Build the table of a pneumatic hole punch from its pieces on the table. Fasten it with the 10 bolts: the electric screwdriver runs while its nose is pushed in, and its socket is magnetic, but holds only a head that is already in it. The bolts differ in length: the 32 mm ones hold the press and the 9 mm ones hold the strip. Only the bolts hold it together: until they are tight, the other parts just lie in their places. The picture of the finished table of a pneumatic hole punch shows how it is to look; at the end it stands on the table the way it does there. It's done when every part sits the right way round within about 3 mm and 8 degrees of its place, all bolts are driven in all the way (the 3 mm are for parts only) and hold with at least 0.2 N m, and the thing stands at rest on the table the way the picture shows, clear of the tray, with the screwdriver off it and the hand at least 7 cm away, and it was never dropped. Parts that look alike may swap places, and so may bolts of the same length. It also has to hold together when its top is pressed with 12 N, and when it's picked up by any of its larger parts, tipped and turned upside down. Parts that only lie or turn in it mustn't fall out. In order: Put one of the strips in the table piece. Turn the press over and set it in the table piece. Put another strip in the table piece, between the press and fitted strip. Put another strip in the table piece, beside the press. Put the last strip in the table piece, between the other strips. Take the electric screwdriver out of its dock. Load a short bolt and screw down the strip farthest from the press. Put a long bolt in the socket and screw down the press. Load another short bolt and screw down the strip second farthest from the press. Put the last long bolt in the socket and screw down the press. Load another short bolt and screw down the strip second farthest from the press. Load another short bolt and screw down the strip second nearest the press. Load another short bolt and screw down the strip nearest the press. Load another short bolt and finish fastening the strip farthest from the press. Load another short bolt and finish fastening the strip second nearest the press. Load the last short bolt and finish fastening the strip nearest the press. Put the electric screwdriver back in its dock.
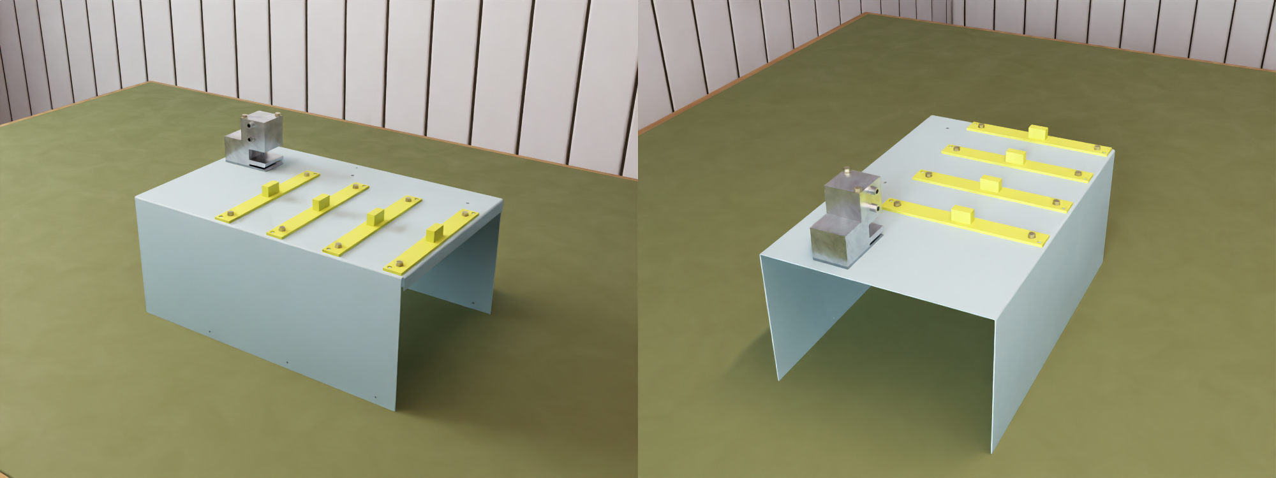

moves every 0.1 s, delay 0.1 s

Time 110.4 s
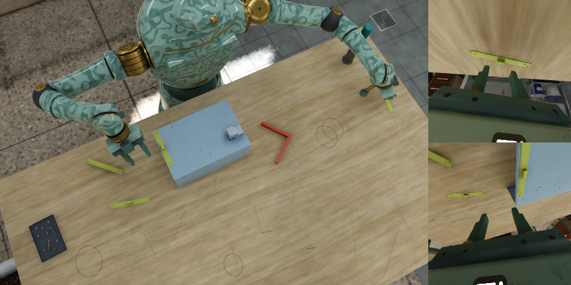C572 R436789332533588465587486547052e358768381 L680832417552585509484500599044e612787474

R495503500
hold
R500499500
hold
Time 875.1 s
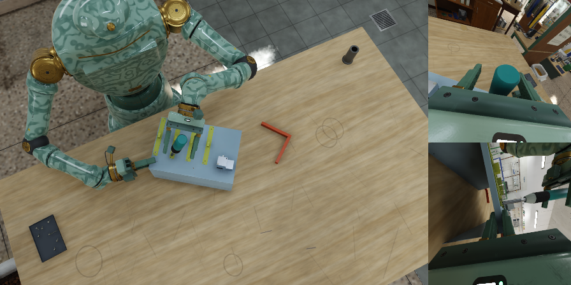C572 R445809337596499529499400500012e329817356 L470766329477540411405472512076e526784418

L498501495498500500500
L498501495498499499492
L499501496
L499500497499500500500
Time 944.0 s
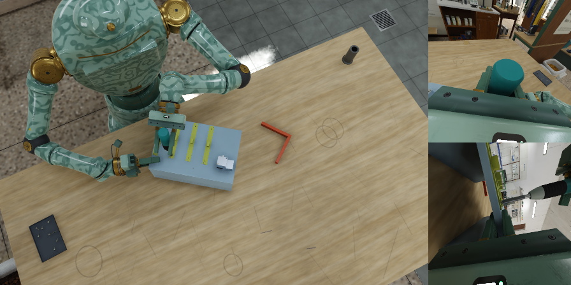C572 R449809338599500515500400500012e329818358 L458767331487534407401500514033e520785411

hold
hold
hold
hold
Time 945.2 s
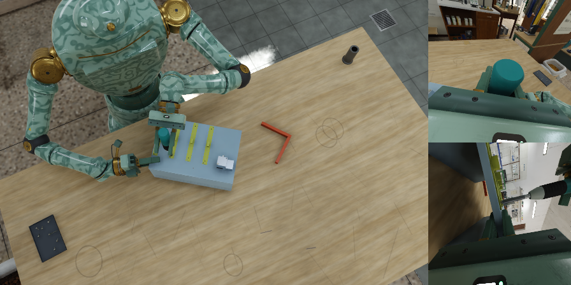C572 R449809338599500515500400500012e329818358 L458767331487534407401500514033e520785411

hold
hold
hold
hold
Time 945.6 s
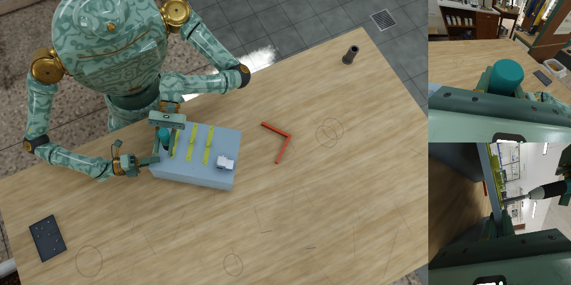C572 R449809338599500515500400500012e329818358 L458767331487534407401500514033e520785411

hold
hold
hold
hold
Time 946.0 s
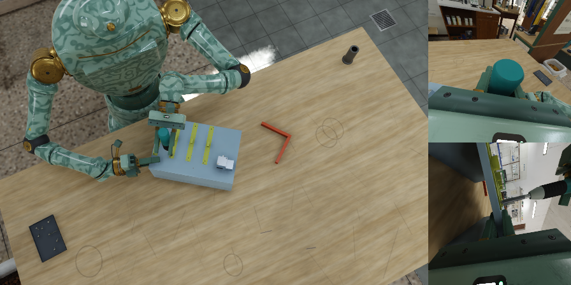C572 R449809338599500515500400500012e329818358 L458767331487534407401500514033e520785411

hold
hold
hold
hold
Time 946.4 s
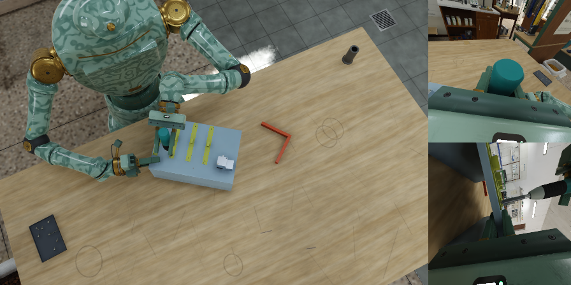C572 R449809338599500515500400500012e329818358 L458767331487534407401500514033e520785411

hold
L499500499502500499500
L498501498
L498502498502499499500
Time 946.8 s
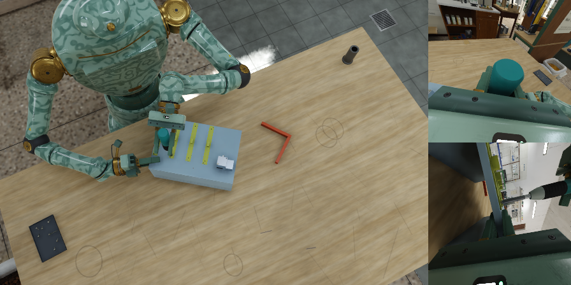C572 R449809338599500515500400500012e329818358 L457767330487535407401500514033e520785411

L498501498503499499500
hold
hold
hold
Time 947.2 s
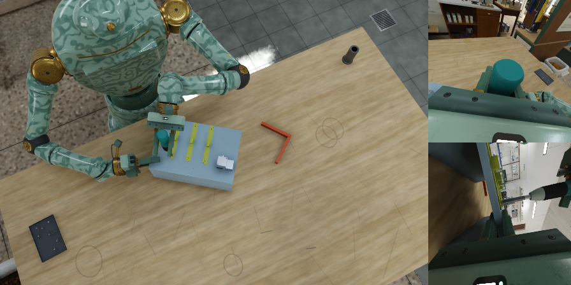C572 R449809338599500515500400500012e329818358 L457767330488537408401501514033e519784409

hold
hold
hold
hold
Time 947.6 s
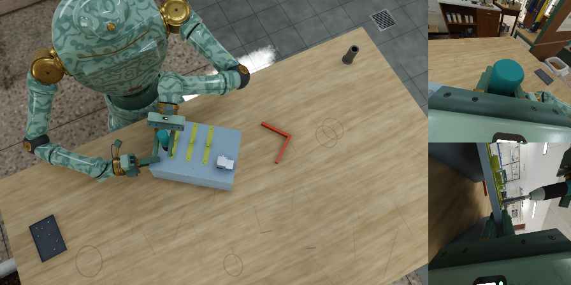C572 R449809338599500515500400500012e329818358 L457767330488537408401501514032e519784409

hold
hold
hold
hold
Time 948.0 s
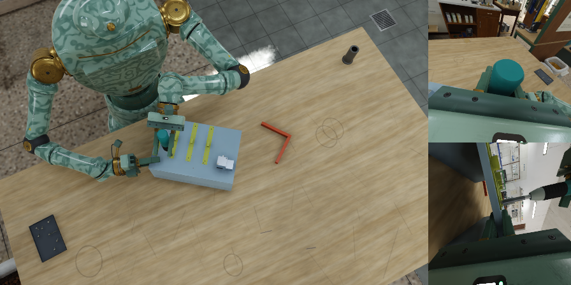C572 R449809338599500515500400500012e329818358 L457767330488537408401501514032e519784409

L498501500500500499500
L497500500500500498500
L496499501500500498500
L496500500500500497500
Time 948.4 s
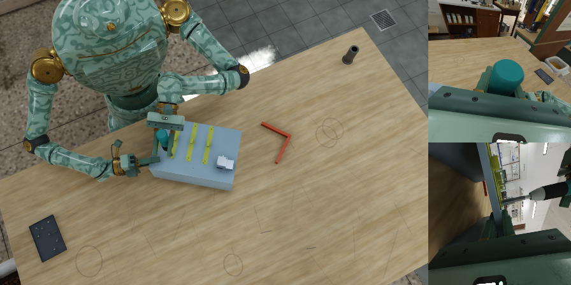C572 R449809338599500515500400500012e329818358 L457767330488537408401503514033e519783409

L496501500
L496500500500500497500
L496500500
hold
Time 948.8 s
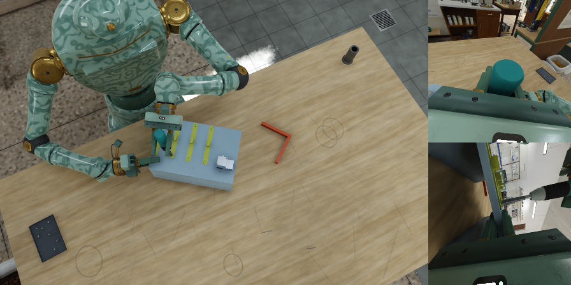C572 R449809338599500515500400500012e329818358 L455767330489537408401505514032e518783408

hold
hold
hold
hold
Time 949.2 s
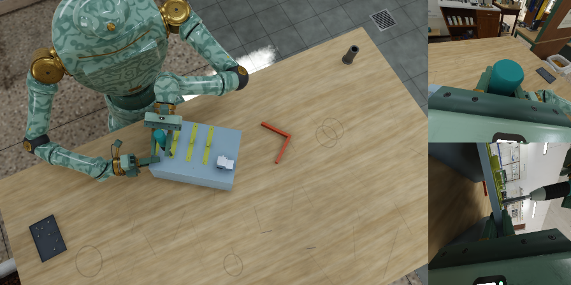C572 R449809338599500515500400500012e329818358 L455767330489537408401506514032e518783408

hold
hold
hold
hold
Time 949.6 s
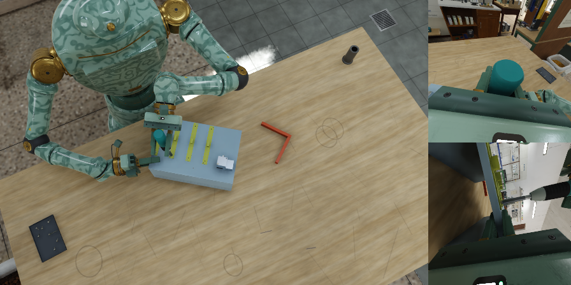C572 R449809338599500515500400500012e329818358 L455767330489537408401506514033e518783408

hold
hold
hold
L498500501500499499500
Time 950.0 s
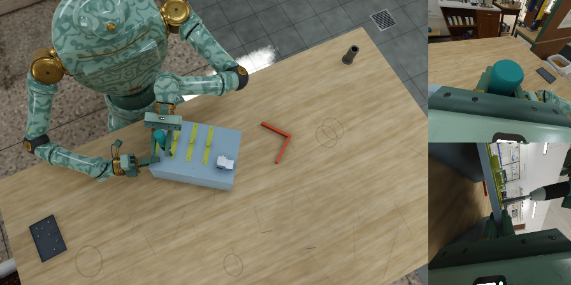C572 R449809338599500515500400500012e329818358 L455767330489537408401506514033e518783408

L496500501500499498500
L495501501500500497500
L496501501
L497500501500500498500
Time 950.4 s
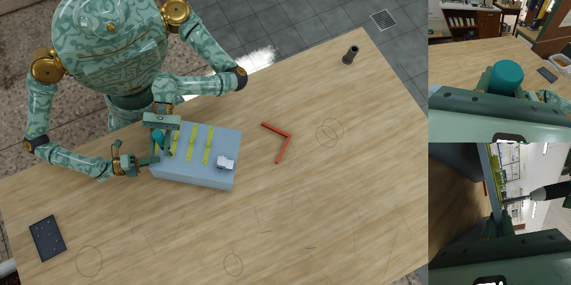C572 R449809338599500515500400500012e329818358 L454767330490537408401508514033e517782407

L496500501500500497500
hold
L498500501
hold
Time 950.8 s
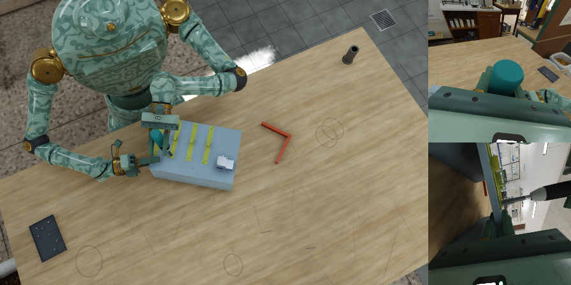C572 R449809338599500515500400500012e329818358 L453767330491537407402510514033e517782406

hold
hold
hold
hold
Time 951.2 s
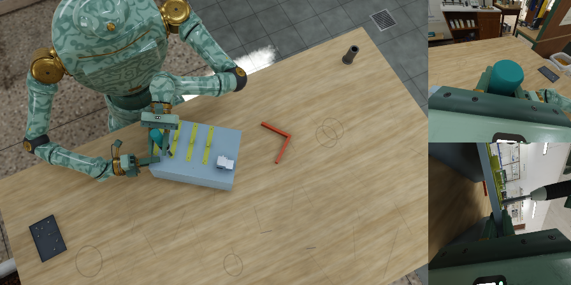C572 R449809338599500515500400500012e329818358 L453767330491537407402511514033e517782406

hold
hold
L500501500
L500500500
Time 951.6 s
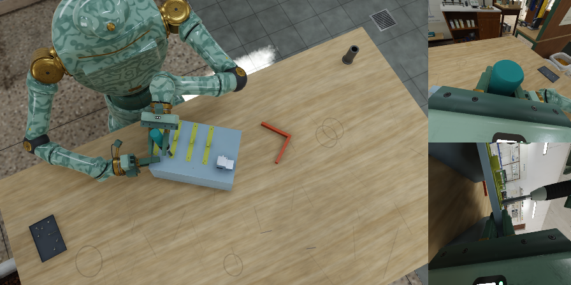C572 R449809338599500515500400500012e329818358 L453767330491537407402511514033e517782406

hold
hold
L499500501500500499500
L498500501
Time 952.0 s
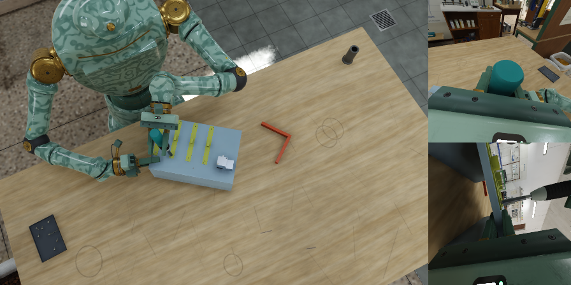C572 R449809338599500515500400500012e329818358 L453767330491537407402511514033e516782406

L497500501500500498500
L497500501500500498500
L497500501
L497499500500500499500
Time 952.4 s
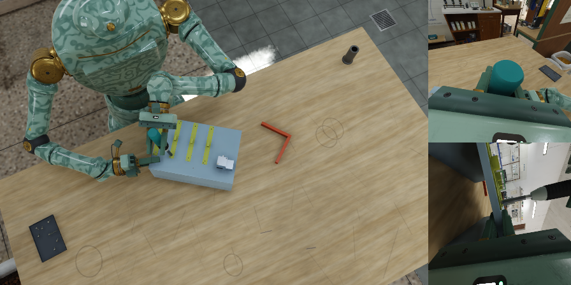C572 R449809338599500515500400500012e329818358 L452767331492536407402515514033e516782405

hold
hold
hold
hold
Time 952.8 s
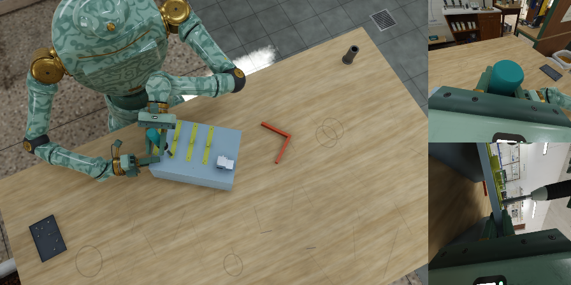C572 R449809338599500515500400500012e329818358 L451767331493536407402516514033e515781405

hold
hold
hold
hold
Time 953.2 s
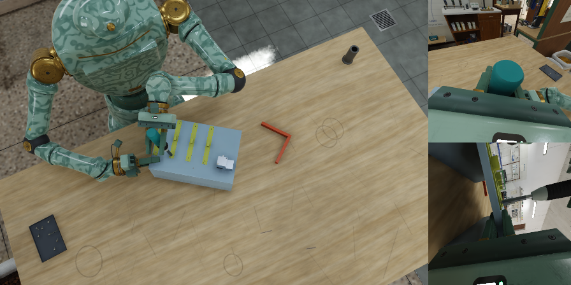C572 R449809338599500515500400500012e329818358 L451767331493536407402515514033e515781405

hold
hold
hold
hold
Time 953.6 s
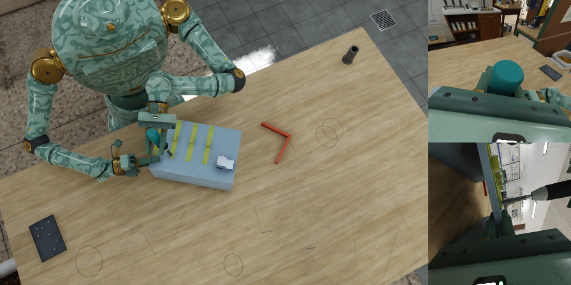C572 R449809338599500515500400500012e329818358 L451767330493536407402515514033e515781405

L499500501500500500500
L498500501500500499500
L497500501500500498500
L497500500500499498500
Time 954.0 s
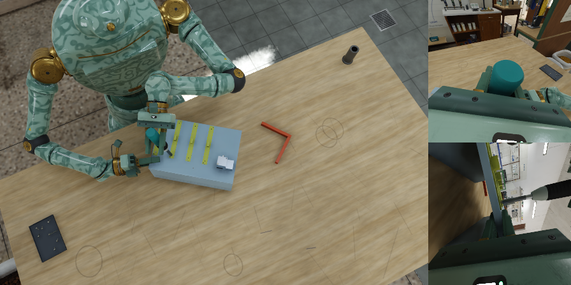C572 R449809338599500515500400500012e329818358 L451767331493536407402517514033e515781404

L498500501500499498500
L498500501
hold
hold
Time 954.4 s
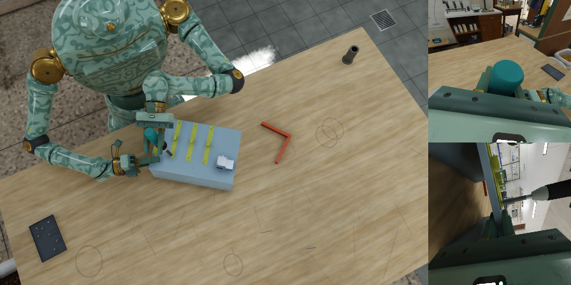C572 R449809338599500515500400500012e329818358 L450767331495536407403519513033e514781403

hold
hold
hold
L499500500500500500500
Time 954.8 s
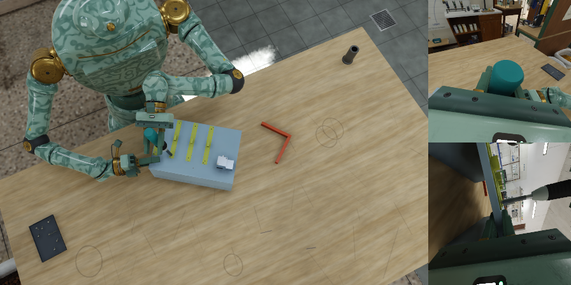C572 R449809338599500515500400500012e329818358 L450767331495536407403519513033e514781403

hold
hold
hold
hold
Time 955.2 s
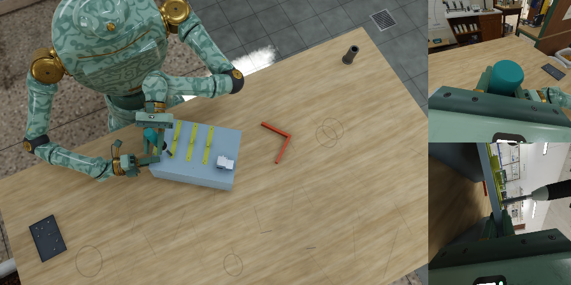C572 R449809338599500515500400500012e329818358 L450767331495536407403520513033e514781403

hold
hold
L499500501500500499500
L498500501
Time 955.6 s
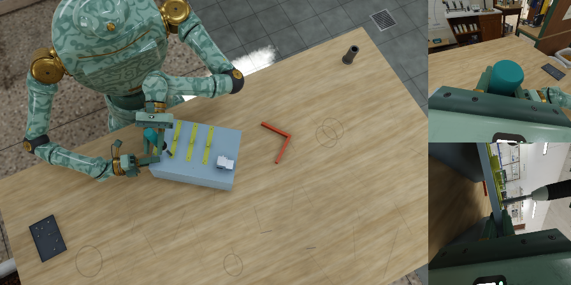C572 R449809338599500515500400500012e329818358 L450767331495536407403520513033e514781403

L498500500500500498500
L497500500
L498500500500500498500
L498500501
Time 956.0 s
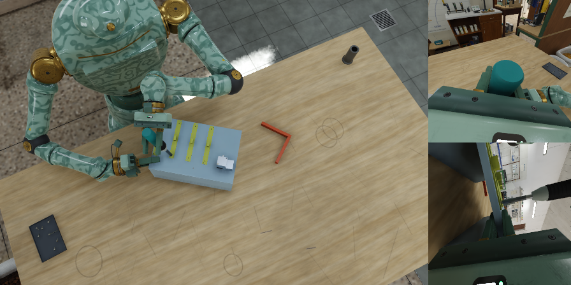C572 R449809338599500515500400500012e329818358 L448768331496536407404523513033e513780402

hold
hold
L500499500500500500500
hold
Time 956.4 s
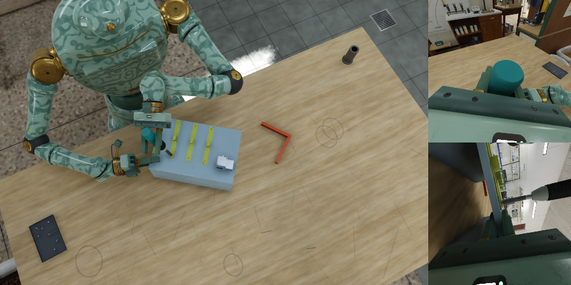C572 R449809338599500515500400500012e329818358 L448768331496536407404523513033e513780402

hold
hold
hold
hold
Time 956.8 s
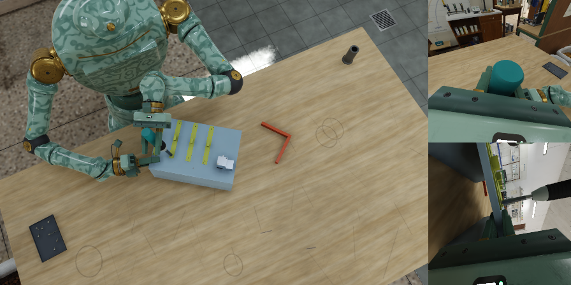C572 R449809338599500515500400500012e329818358 L448768331496536407404523513033e513780402

hold
hold
hold
hold
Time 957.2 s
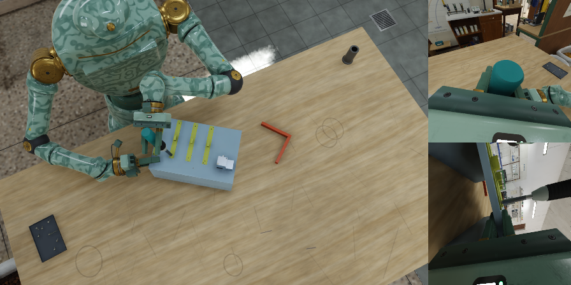C572 R449809338599500515500400500012e329818358 L448768331496536407404523513033e513780402

L498500501500500499500
L497500501500500498500
L497500501500500498500
L497500502500500498500
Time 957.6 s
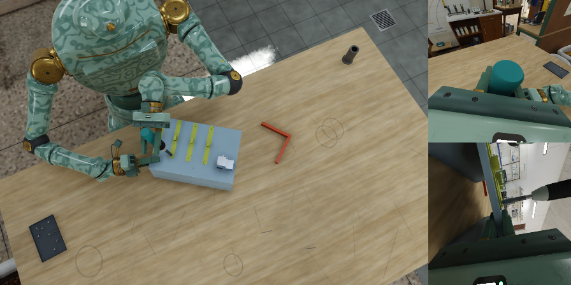C572 R449809338599500515500400500012e329818358 L447768331497535406404525513033e512780402

L497500502
L497500502500500498500
hold
hold
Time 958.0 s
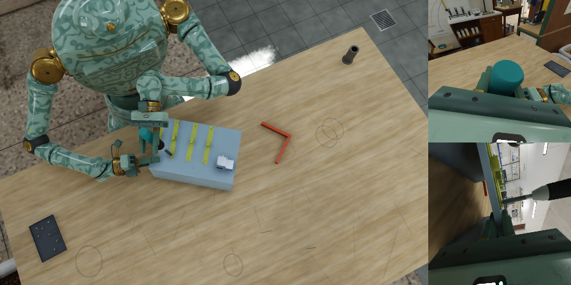C572 R449809338599500515500400500012e329818358 L446768332497534406405528513033e511780401

hold
hold
hold
hold
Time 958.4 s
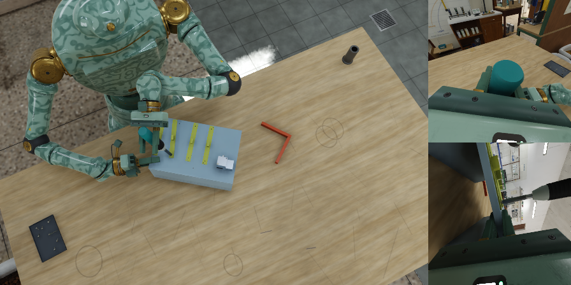C572 R449809338599500515500400500012e329818358 L446768332497534406405528513033e511780401

hold
hold
hold
hold
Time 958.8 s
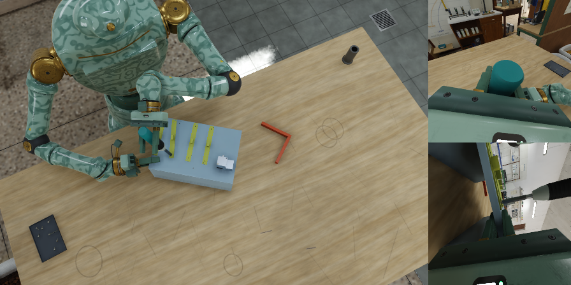C572 R449809338599500515500400500012e329818358 L446768332497535406405528513033e511780401

hold
hold
hold
L499500500500500498500
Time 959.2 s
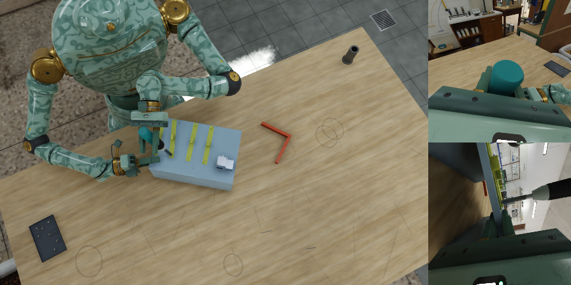C572 R449809338599500515500400500012e329818358 L446768332497535406405528513033e511780401

L498501500
L497501501500500498500
L497501501500500498500
L498501501500500498500
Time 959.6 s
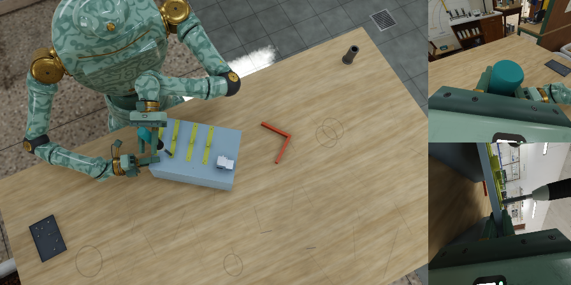C572 R449809338599500515500400500012e329818358 L445769332498534406406531513033e510779400

hold
hold
L500500500
hold
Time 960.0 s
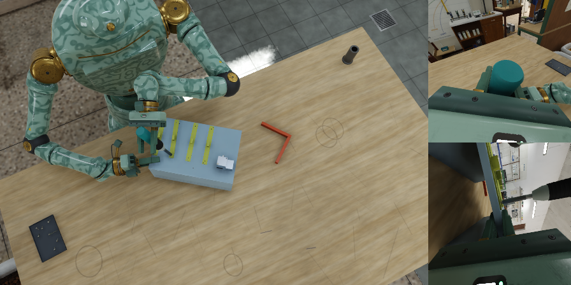C572 R449809338599500515500400500012e329819358 L445769332499534406406532513033e510779400

hold
hold
hold
hold
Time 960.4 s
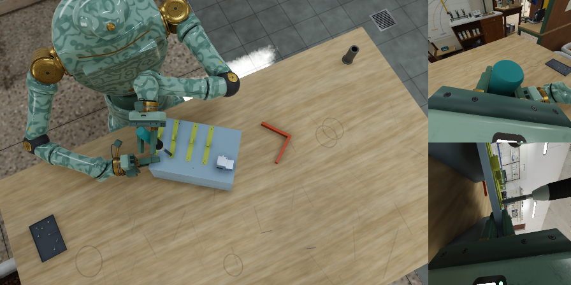C572 R449809338599500515500400500012e329819358 L445769332499534406406532513033e510779400

hold
hold
hold
hold
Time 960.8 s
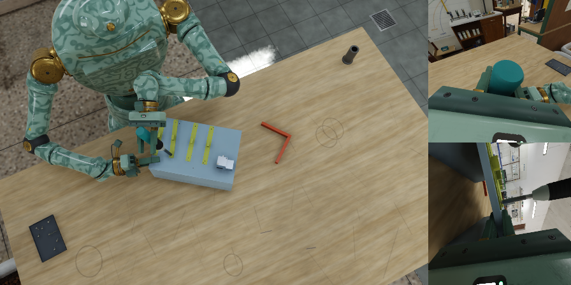C572 R449809338599500515500400500012e329818358 L445769332499534406406531513033e510779400

L499501500500500499500
L498501500500500498500
L498501500500500498500
L499501500500500498500e500497499
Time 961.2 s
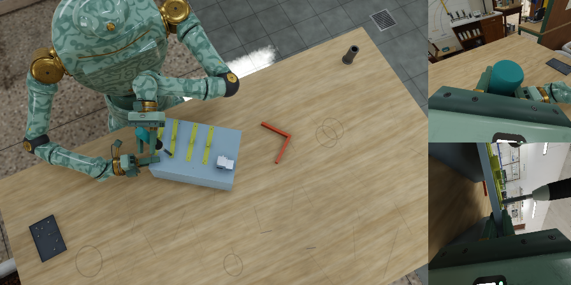C572 R449809338599500515500400500012e329819358 L444769332499534406407533513033e509779399

L498501501499500498500
L498501501499500498500
L499500501
hold
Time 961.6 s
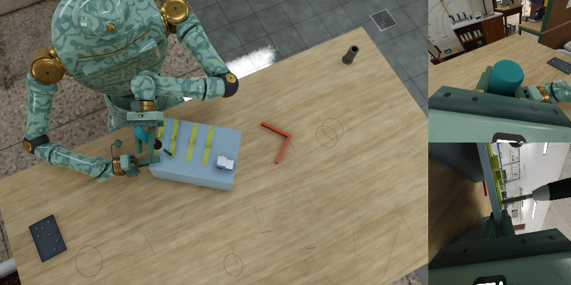C572 R449809338599500515500400500012e329819358 L443769332500533406407536512033e509779399

L500500500
hold
hold
hold
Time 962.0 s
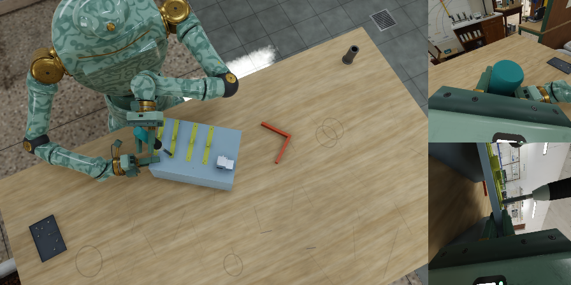C572 R449809338599500515500400500012e329819358 L443769332500533406407536512033e509778399

hold
hold
hold
hold
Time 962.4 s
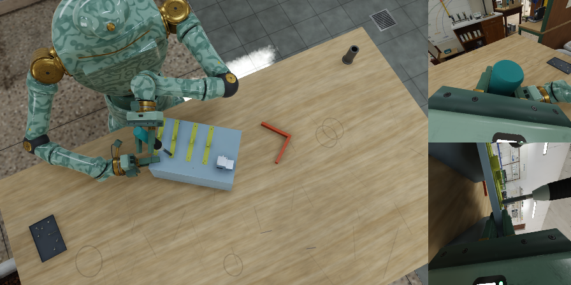C572 R449809338599500515500400500012e329819358 L443769332500533406407536512033e509778399

hold
hold
hold
hold
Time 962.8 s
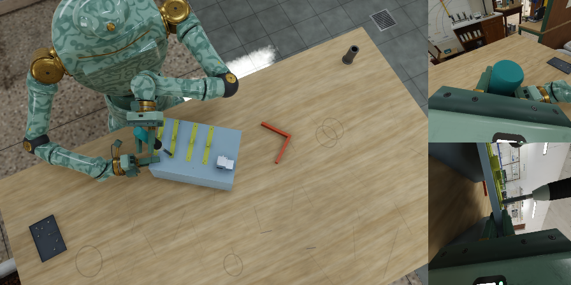C572 R449809338599500515500400500012e329819358 L443769332500533406407536512033e509778399

hold
hold
hold
hold
